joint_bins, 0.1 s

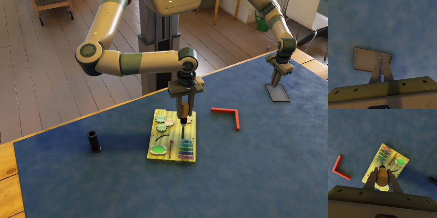R joints 59 44 -71 110 -112 94 73, 557 -233 956, 2 0 -100, -20 -98 0, 34. L joints 15 50 -33 104 46 -92 116, 460 419 795, -4 8 -100, -99 11 5, 8. Torso joints 847. Base. Camera 1206 -673 1736, -64 34 -69, 47 88 0

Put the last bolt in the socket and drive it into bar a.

128 128 128 128 128 128 128 1 126 125 133 128 126 125 145 18 128 128 128 128
